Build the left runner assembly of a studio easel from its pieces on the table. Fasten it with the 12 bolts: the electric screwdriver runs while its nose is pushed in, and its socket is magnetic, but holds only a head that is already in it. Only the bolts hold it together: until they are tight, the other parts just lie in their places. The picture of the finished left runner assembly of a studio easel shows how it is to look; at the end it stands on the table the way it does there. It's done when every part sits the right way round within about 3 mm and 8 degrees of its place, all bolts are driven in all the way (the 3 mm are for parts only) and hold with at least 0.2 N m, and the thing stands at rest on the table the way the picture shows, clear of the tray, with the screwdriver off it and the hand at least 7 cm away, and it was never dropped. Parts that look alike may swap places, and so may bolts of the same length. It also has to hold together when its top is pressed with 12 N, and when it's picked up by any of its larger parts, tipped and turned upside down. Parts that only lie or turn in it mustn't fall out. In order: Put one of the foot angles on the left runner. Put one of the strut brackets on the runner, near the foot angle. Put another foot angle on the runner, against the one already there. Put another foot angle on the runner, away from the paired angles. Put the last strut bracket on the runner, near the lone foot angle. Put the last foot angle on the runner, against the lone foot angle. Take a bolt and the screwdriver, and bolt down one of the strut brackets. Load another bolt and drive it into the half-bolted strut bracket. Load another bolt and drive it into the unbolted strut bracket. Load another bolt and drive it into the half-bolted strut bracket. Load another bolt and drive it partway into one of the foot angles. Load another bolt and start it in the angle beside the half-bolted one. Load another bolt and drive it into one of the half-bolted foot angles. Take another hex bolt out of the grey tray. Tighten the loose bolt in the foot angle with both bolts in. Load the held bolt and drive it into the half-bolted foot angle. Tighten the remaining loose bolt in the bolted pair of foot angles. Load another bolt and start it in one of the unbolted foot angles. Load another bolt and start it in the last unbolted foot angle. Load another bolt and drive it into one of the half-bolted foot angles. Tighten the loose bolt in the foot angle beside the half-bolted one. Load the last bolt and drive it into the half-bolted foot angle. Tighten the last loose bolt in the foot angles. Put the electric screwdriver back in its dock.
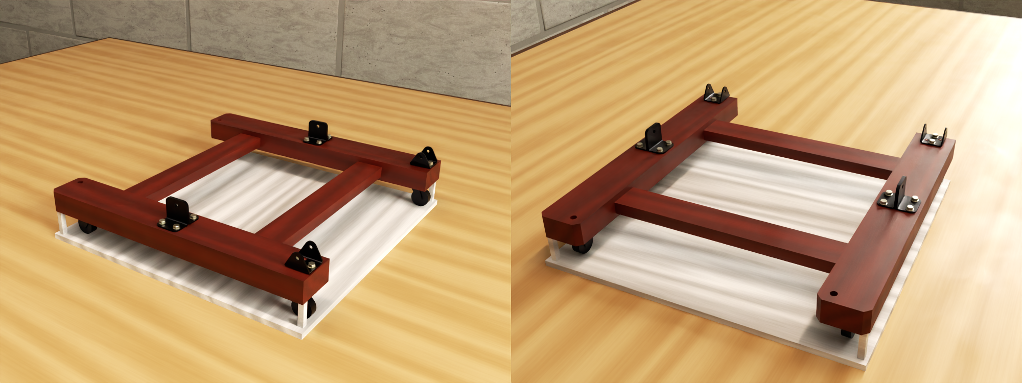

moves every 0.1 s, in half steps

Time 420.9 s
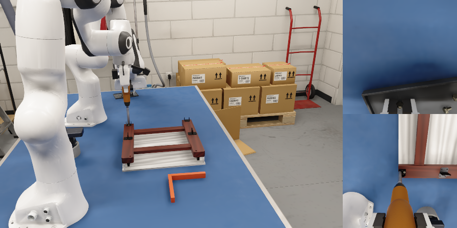C522 R444596564500600501513501401035e428491458 L425650707500600500401500483006e409501657

L500500500500500500503
hold
hold
L500500503
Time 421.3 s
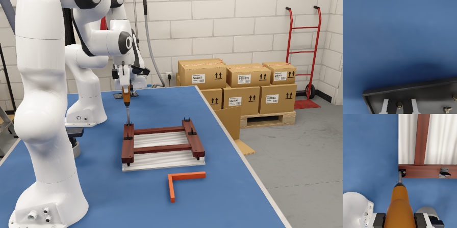C522 R444596564500600501513501401035e428491458 L425650707500600500401500483008e409501657

L500500507
L499502508
L497502510
L497500510
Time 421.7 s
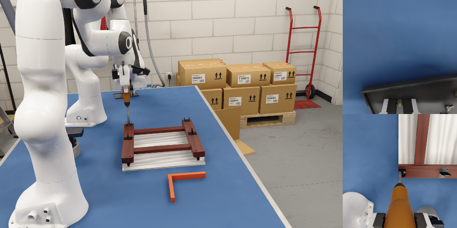C522 R444596564500600501513501401035e428491458 L425650708500600500401500483008e409502658

L498498511
L499500508
L498500507
L499500506
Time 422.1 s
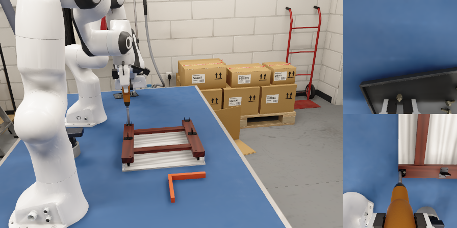C522 R444596564500600501513501401035e428491458 L425650710500600500402500483008e408502658

L500502503
L500504500
hold
L500502500
L500504500
hold
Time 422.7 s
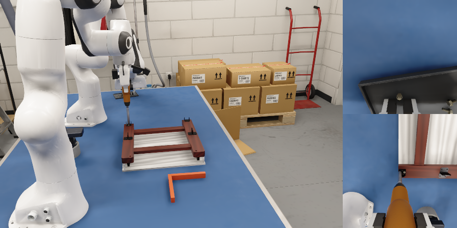C522 R444596564500600501513501401035e428491458 L424650711500600500401500483008e408503659

hold
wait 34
R500506500
R500508500 L500500500
R500508500
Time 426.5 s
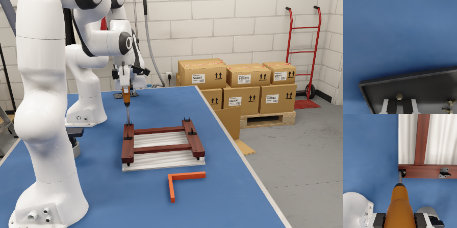C522 R444596564500600501513501401035e428491458 L424650711500600500402500483008e408503659

R500508500500500500500
L500500497
R500506497
hold
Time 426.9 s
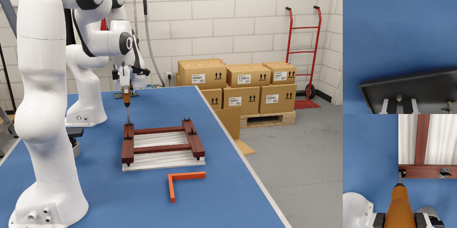C522 R444596564500600501513501401035e429491458 L424650710500600500401500483008e408502659

hold
hold
L501500502500500500492
hold
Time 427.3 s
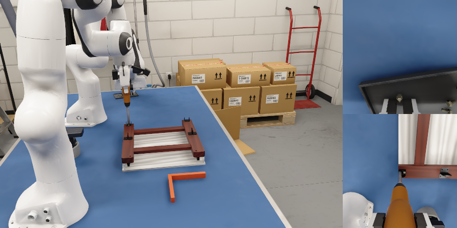C522 R444596564500600501513501401035e428491458 L425650710500600500402500483008e408502659

L500500500
R499506498
hold
hold
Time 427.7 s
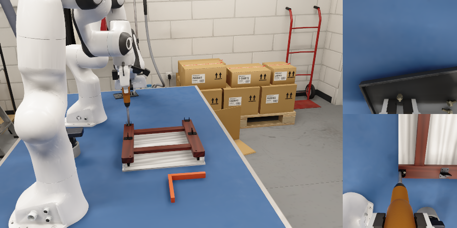C522 R444596564500600501513501401035e428491458 L425650710500600500401500483003e408502659

hold
hold
hold
R500506500
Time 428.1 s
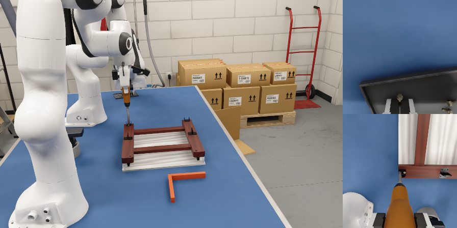C522 R444596564500600501513501401035e428491458 L425650710500600500402500483002e408502659

hold
hold
hold
R500506497 L502494499
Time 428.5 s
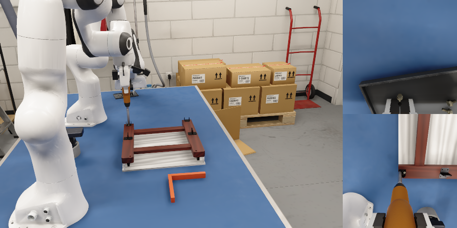C522 R444597564500600501513501401035e429491459 L425650710500600500401500483002e408502659

L504486495
L514474485497500500500
R499506498 L527464473492502499500
L544460455483502497500
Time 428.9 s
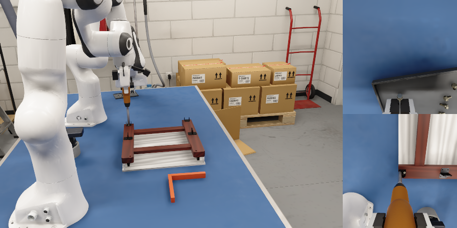C522 R444597564500600501513501401035e429491458 L427646708500600499401500483002e407499653

R500506500 L559464439478500497500
L569472429475500496500
L573478424473502497500
R499506498 L573482421472502496500
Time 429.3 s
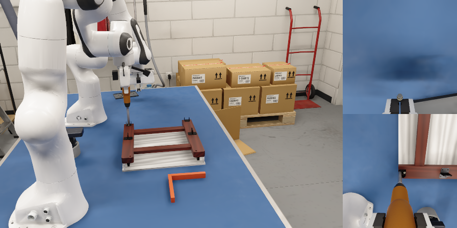C522 R444597564500600501513501401035e429491459 L441639693502598481401499484002e407494645

L573484421472502496500
L573484421472500496500
L577480423472500496500
L575480427471502494500
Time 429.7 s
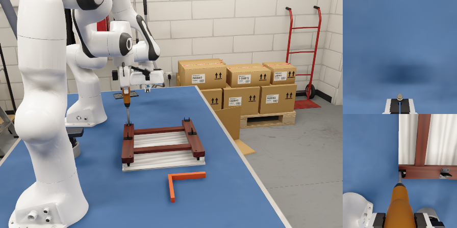C522 R444597564500600501514501401035e429491459 L456635676504593463401498484002e409494641

L573480427471502494500
L572480422471500494500
L571480418474500495500
L563480411472500496500e511504502
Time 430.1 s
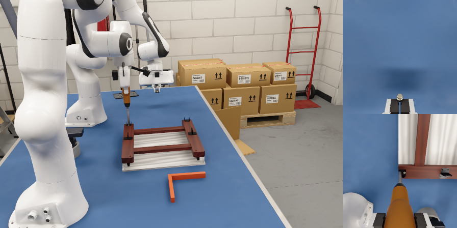C522 R444597564500600501513501401035e429491459 L471631660507584446401498485002e413494640

L551482405472500496500
L537480403471500494500
L525478399472500493500
L515480399472500493500
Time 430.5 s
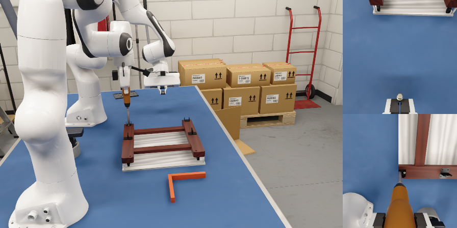C522 R444597564500600501513501401035e429491459 L480627639509571431401499486002e414494638

L507484398472502496500
L498484400472500496500
L497480398472500496500
L497478395472500496500
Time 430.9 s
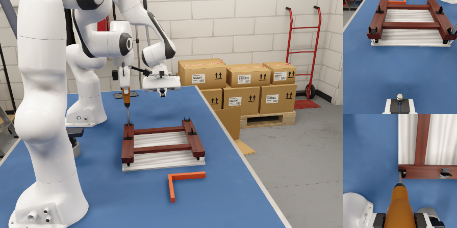C522 R444597564500600501513501401035e429491459 L480623617511556418401499487002e415493634

L499480394472500496500
L500482396472500496500
L500486396472500496500
L498486400474500495500
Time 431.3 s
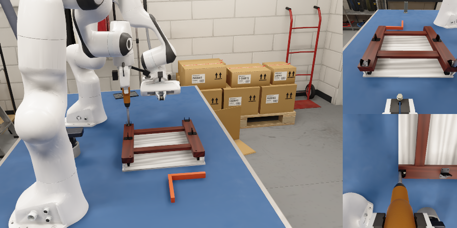C522 R444597564500600501513501401035e429491459 L480619595511539409401499487002e418494631

L495486406475500496500
L495488426480500497500e516510508
L496492451486500498500
L497496475
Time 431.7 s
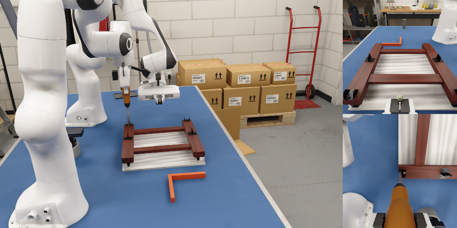C522 R444597564500600501513501401035e429491459 L479617580512527404401500488002e421495632

L498498491
hold
hold
hold
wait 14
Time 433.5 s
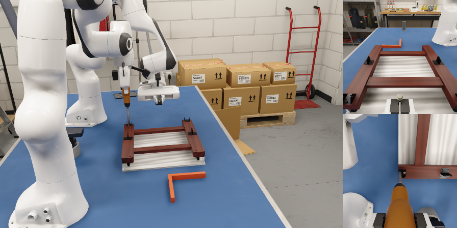C522 R444597564500600501513501401035e429491459 L479616578512525404401500488002e421495632

R500502497
R500496497
R499490498
R499484498
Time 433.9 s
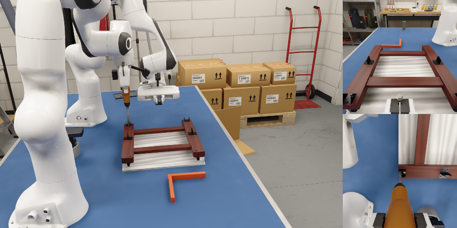C522 R444596564500600501513501401035e428491458 L479616578512525404401500488002e421495632

R500472500
R500464500
R501464502
R504470502
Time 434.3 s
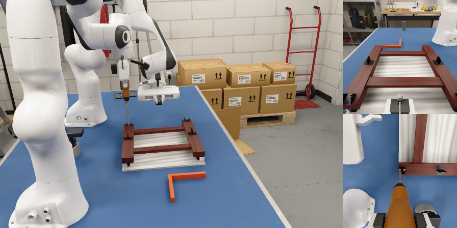C522 R444589564500600501514501401035e422489457 L479616578512525404401500488002e422495632

R516468505
R528458511
R544446520
R557444527
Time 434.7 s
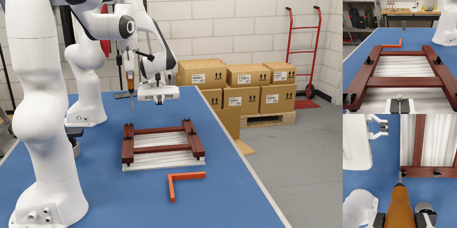C522 R451580567500600501514501401035e421489456 L479616578512525404401500488002e421495632

R568444532
R574446530
R577448530499500498500
R578452532
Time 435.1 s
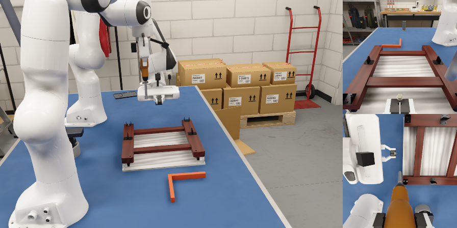C522 R467568573500600500514500401035e434492459 L479616578512525404401500488002e421495632

R570466530
R560484528
R541500519500500500500
R523508511
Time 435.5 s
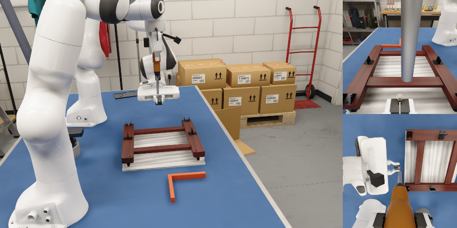C522 R478566578500600500513500401035e444498463 L479616578512525404401500488002e421495632

R509506506
R501502502
hold
hold
hold
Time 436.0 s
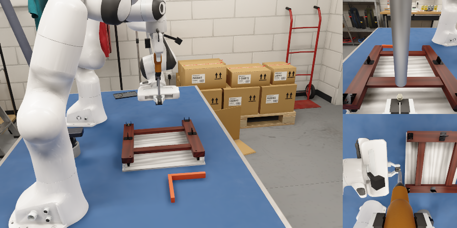C522 R479567578500600500513500401035e445499464 L479616578512525404401500488002e421495632

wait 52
R500500500
R500504500
R501508502
R501514502
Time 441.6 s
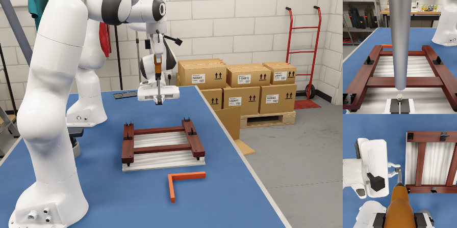C522 R479568578500600500513500401035e445499464 L479616578512525404401500488002e421495632

R503518500
R502516499
R502512499
R502506499
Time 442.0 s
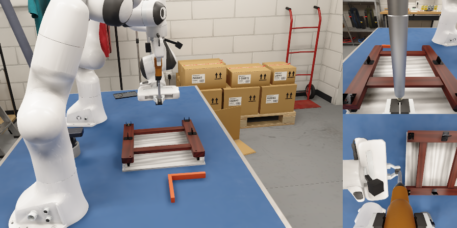C522 R479571578500600500513500401035e446499464 L479616578512525404401500488002e421495632

R502504499
R500504500
hold
R498502501
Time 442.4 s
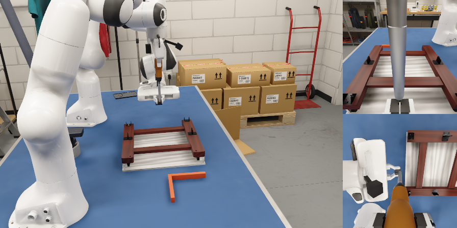C522 R479572578500600500513500401035e446500464 L479616578512525404401500488002e421495632

R500502500
R500506500
R500508500
R499510498
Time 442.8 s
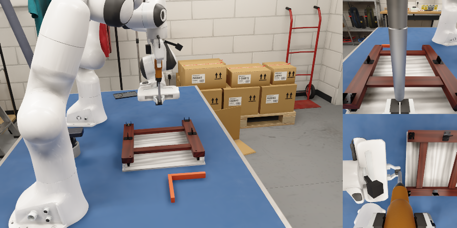C522 R479573578500600500513500401035e447500465 L479617578512525404401500488002e422495632

R500512497
L499496498
R502510499 L499496498496500498500
R500510500 L499496498485500496500
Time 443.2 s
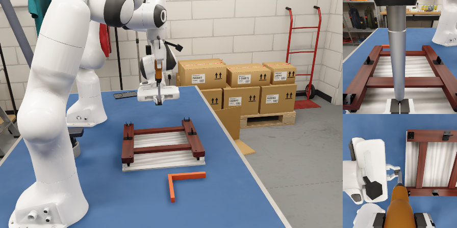C522 R479574578500600499513499401035e447500465 L478617578512524404401500488001e422496632

R500510500 L499496498473500497500
L499496496468500497500
L499496496468500497500
L500496497478500497500
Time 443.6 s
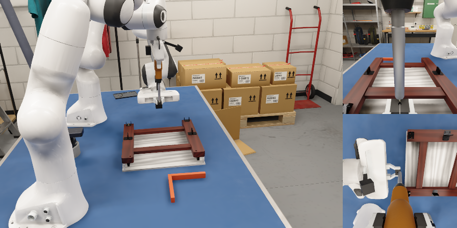C522 R479574578500600499513499401035e447500465 L478617577513502401401500487001e429503644

hold
hold
R500504500 L499496498
hold
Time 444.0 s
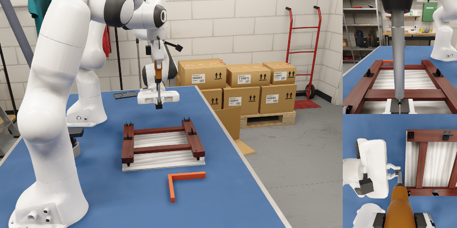C522 R479574578500600499513499401035e447500465 L478616577513500401401501487001e430505646

hold
hold
hold
hold
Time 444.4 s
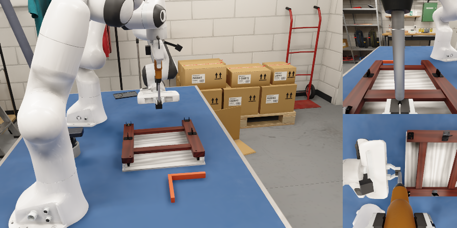C522 R479574578500600499513499401035e446500465 L478616577512500401401501488002e430505645

L500498500
hold
R500504500
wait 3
R500502500
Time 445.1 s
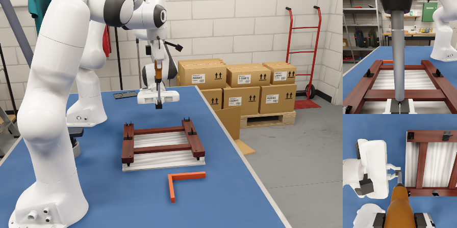C522 R479574578500600500513500401035e447500465 L478616577513500401401500487001e430505645

R500496500
R500488500
R498480501
R498472501
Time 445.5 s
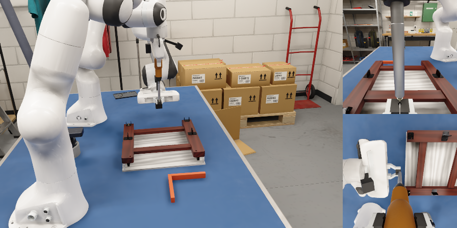C522 R479571578500600500513500401035e446499464 L478616577512500401401501488001e430505645

R498470501
R503478500
R503486500
R500494500
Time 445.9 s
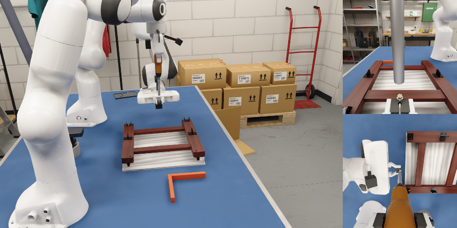C522 R479567578500600500513500401035e445499464 L478616577513500401401501487002e430505645

hold
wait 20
R500502500e509504498
R500508500
R502516499
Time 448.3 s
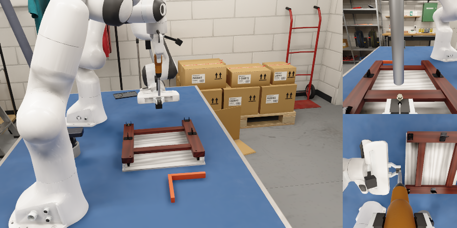C522 R479568578500600500513500401035e446499464 L478616577513500401401501487002e430505645

R499516498
R500512497
R499506498
R502506499
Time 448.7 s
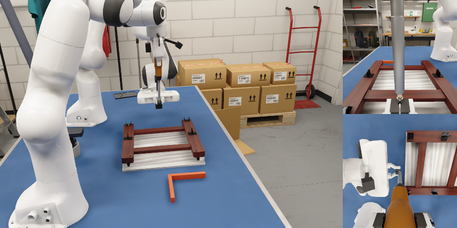C522 R479571578500600500513500401035e446499464 L478616577513500401401501487002e430505645

R500506500
R500504500
R499502498
R500502500
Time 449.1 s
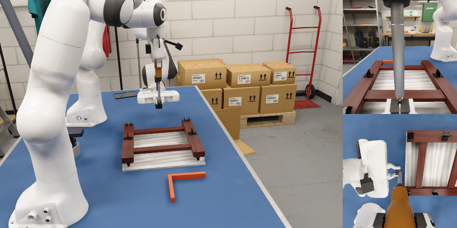C522 R479573578500600500513500401035e447499464 L478616577513500401401501487002e430505645

R500502500
R500504500
R500506500
R500510500 L500498497
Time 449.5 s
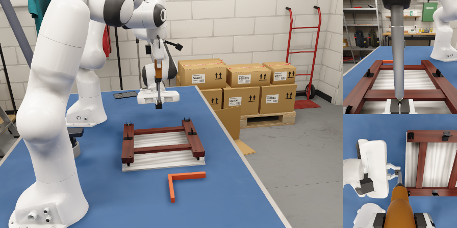C522 R479573578500600500513500401035e447500464 L478616577513500401401501487002e430505645

R500512500
hold
R500510500
hold
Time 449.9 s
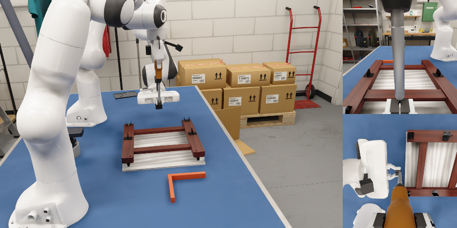C522 R479574578500600500513500401035e447500464 L478617577513500401401501487002e430505645

hold
hold
hold
hold
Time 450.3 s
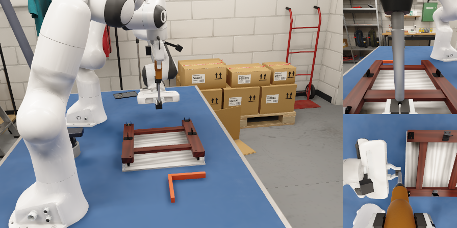C522 R479574578500600500513500401035e447500464 L478616577512500401401500488002e430505645

hold
R500504500
R500502500
hold
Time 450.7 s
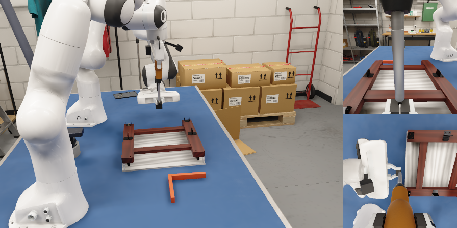C522 R479574578500600500513500401035e447500464 L478616577512500401401500488002e430505645

hold
hold
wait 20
L500498500500500500514
L500498500500500500510
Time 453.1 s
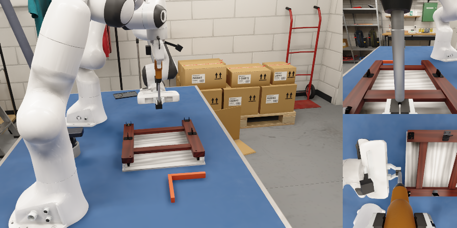C522 R479574578500600500513500401035e447500464 L478616577513500401401500487002e430505645

hold
hold
hold
R500494500
